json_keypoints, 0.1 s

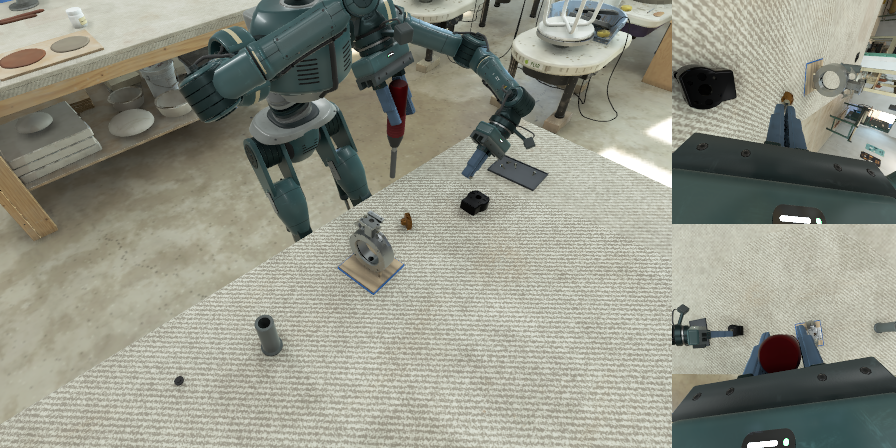R 503 -108 405, 49 8 -87, 16 -99 0, 35. L 522 139 132, 1 -75 -67, -18 -66 73, 3. Base. Camera 973 -618 836, -56 40 -73, 63 78 -5
{"right": {"points": [444.1, -117.6, 509.6, 498.0, -80.9, 405.2, 507.0, -135.0, 405.3]}, "left": {"points": [520.2, 228.7, 212.3, 519.5, 131.6, 140.9, 523.6, 146.7, 124.1]}, "base": [0.0, 0.0, 0.000]}

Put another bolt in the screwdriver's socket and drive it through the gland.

{"right": {"points": [443.6, -117.5, 510.7, 500.4, -97.8, 406.3, 503.8, -118.0, 406.4]}, "left": {"points": [515.3, 204.6, 212.7, 512.1, 101.0, 151.1, 521.7, 113.7, 133.8]}, "base": [0.0, -0.1, 0.000]}
